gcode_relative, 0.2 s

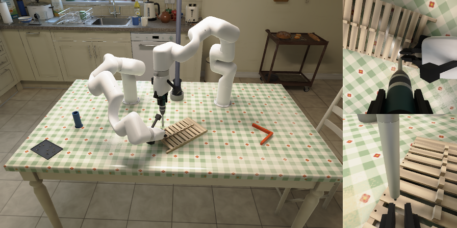R 469 -81 50, -77 39 -50, 45 89 0, 11. L 442 -73 249, 0 1 -100, 84 -54 0, 34. Camera 1507 12 891, -82 -3 -57, -4 100 1

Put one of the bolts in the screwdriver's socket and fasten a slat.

T1 G91 G1 X0.4 Y0.6 Z-3.6
T2 G91 G1 X-2.3 Y-14.7 Z-1.8 A0.0 B0.0 C0.0 S0.3
